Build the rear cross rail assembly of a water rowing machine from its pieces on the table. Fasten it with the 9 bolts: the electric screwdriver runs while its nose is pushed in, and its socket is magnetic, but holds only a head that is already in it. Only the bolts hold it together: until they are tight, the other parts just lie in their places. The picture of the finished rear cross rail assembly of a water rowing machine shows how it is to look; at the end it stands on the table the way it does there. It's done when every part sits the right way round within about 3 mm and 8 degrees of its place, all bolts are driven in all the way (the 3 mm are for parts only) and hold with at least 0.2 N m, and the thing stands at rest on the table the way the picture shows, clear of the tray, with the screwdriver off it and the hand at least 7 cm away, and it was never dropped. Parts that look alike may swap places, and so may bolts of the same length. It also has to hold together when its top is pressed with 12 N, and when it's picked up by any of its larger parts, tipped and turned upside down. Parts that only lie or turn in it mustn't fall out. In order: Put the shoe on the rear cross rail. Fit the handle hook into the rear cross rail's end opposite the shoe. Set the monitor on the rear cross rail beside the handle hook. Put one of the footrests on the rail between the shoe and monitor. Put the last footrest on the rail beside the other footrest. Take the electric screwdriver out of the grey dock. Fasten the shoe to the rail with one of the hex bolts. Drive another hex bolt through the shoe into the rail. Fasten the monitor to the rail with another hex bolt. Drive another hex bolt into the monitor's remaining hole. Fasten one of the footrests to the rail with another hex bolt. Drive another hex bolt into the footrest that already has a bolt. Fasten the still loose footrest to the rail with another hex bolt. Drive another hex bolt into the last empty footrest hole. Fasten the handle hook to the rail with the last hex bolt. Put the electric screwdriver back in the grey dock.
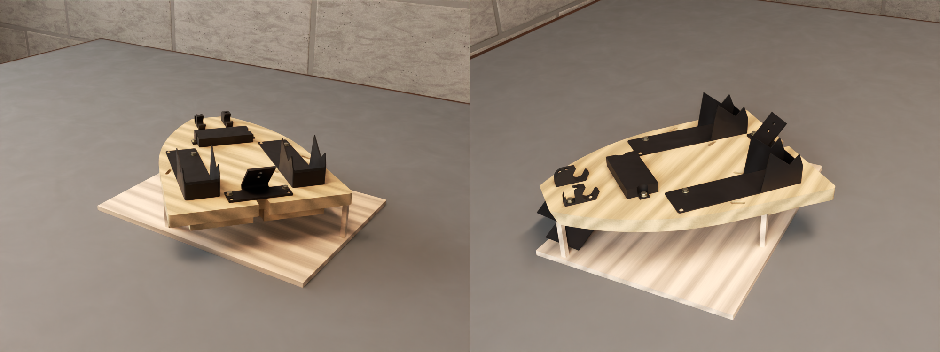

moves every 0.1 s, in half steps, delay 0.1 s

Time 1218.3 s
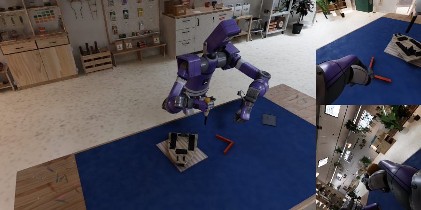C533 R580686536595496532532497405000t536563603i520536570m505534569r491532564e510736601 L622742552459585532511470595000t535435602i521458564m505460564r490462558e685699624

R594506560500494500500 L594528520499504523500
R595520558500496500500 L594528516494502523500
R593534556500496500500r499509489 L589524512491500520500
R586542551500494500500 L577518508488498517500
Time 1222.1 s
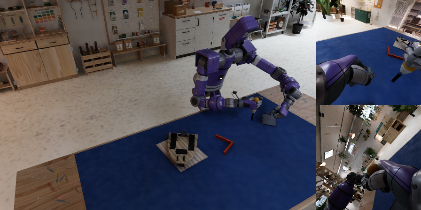C533 R676723590590495543543497410000t536563603i520535570m505534569r491532564e571752640 L693751576439574528520480596000t535435602i521458564m505460564r490462558e733708660

B501540499
B501539500
B501539500
B500537500
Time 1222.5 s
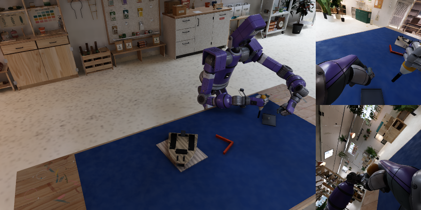C533 R691723597590495543543497410000t536563603i520535570m505534569r491532564e586752647 L708751583439574528521480596000t535435602i521458564m505460564r490462558e748708667

B500535499
B500533499
B500531500
R500500500 B500528500
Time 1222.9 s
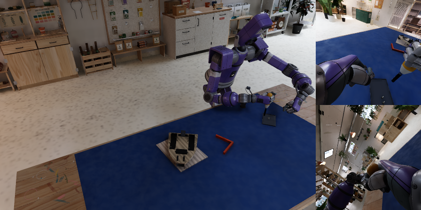C533 R705723604590495543543497410000t536563603i520535570m505534569r491532564e600752654 L721751590440574528521480596000t535435602i521458564m505460564r490462558e762708673

B501526500
B501522499
B500519500
Rm501510491 B500516500
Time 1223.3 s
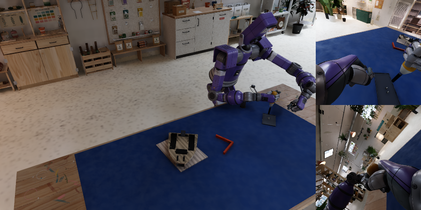C533 R715723608590495543543497410000t536563603i520536570m505534569r491532564e610752658 L731751594439574528521480596000t535435602i521458564m505460564r490462558e772708678

B500512500
B500509500
hold
hold
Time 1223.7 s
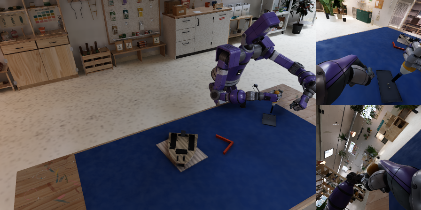C533 R719723611590495543543497410000t536563603i520535570m506534569r491532563e614752661 L736751597439574528521480596000t535435602i521458564m505460564r490462558e777708680

hold
Rm500511492
hold
hold
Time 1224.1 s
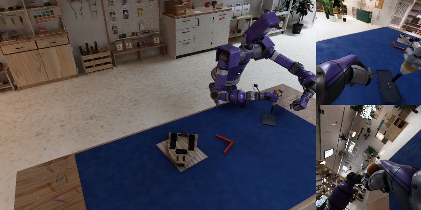C533 R719723611590495543543497410000t536563603i520536570m506534569r491532563e615752661 L736751597440574528521480596000t535435602i521458564m505460564r490462558e777708680

L500500500
Rm499510492
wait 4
L500510500
L499524502
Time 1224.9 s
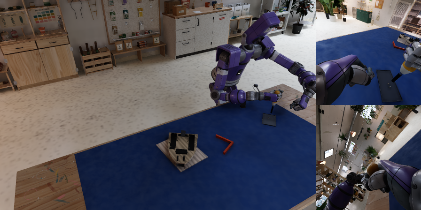C533 R720723611590495543543497410000t536563603i520535570m505534569r491532563e615752661 L736751597440574528521480596000t535435602i521458564m505460564r490462558e777708680

L499542502
L500558500
Rm500510492 L500564500
L498562499
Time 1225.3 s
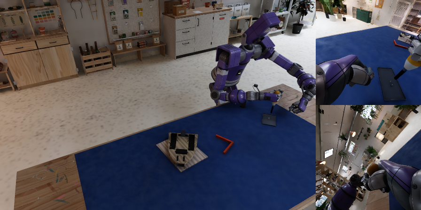C533 R720723611590495543543497410000t536563603i520535570m505534569r491532563e615752661 L736758597439574529521480596000t535435602i521458564m505460564r490462558e775712680

L500552500
L500540500
L502522501
Rr500509490
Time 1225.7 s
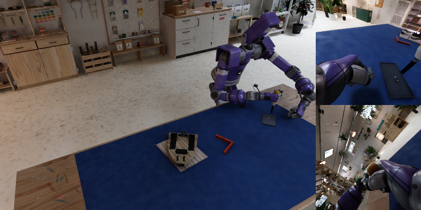C533 R720723611590495543543497410000t536563603i520535570m505534569r491532563e615752661 L736769597439574529521480596000t535435602i521458564m505460564r490462558e771716679

Rm501510492 L500502500
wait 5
Rm500510491
hold
hold
Rm499510492
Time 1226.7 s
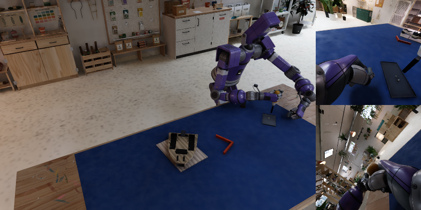C533 R720723611590495543543497410000t536563603i520536570m505534569r491532564e615752661 L736771597440574528521480596000t535435602i521458564m505460564r490462558e771717679

hold
Rr499509490
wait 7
R500500500m500510492r499509489
R496510499
R492522498
R487532496
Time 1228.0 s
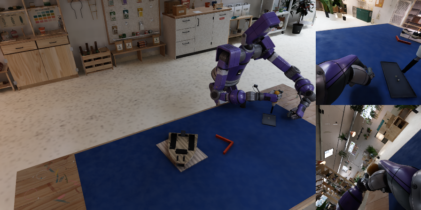C533 R719725611590495543543497410000t536563603i520535570m505534569r491532564e614752661 L736771597440574528521480596000t535435602i521458564m505460564r490462558e771717679

R487534496497500501500
R491534495
R496526499m501510492
R498516499
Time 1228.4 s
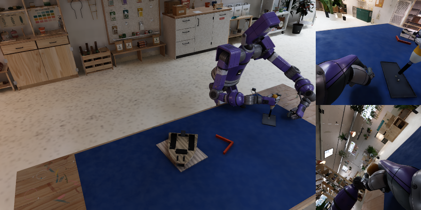C533 R717732610590495543543496410000t536563603i520535570m505534569r491532564e612752663 L736771597440574528521480596000t535435602i521458564m505460564r490462558e771717679

hold
hold
R500500500
hold
Rm500510492
hold
hold
hold
hold
Rm499510492r500509489
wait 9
R500502500m500510492
R499506502
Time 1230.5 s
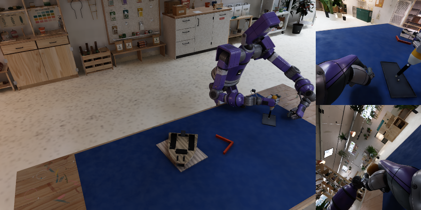C533 R717733610590495543543496410000t536563603i520535570m505534569r491532564e612752664 L736771597440574528521480596000t535435602i521458564m505460564r490462558e771717679

R497510501
R497512501
R498508499
R500506500
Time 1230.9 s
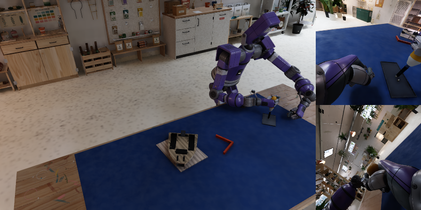C533 R716735610590495543543496410000t536563603i520536570m505534569r491532564e613752665 L736771597440574528521480596000t535435602i521458564m505460564r490462558e771717679

R500504500m501510491
R500506500
R500506500
R500498500r499509490
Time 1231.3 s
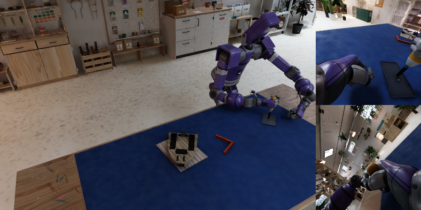C533 R717736610590495543543496410000t536563603i520536570m506534569r491532563e613753665 L736771597440574528521480596000t535435602i521458564m505460564r490462558e771717679

hold
hold
Rm499511492
hold
